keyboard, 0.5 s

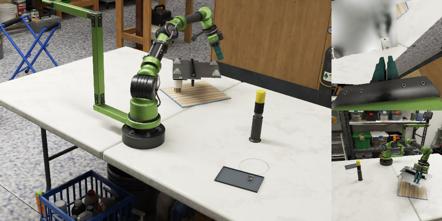R 283 686 2071, 42 91 -1, 2 0 100, 10. Camera 1618, 1 43 90, 100 -3 0

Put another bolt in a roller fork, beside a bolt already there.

> r16 s96 i1 q4
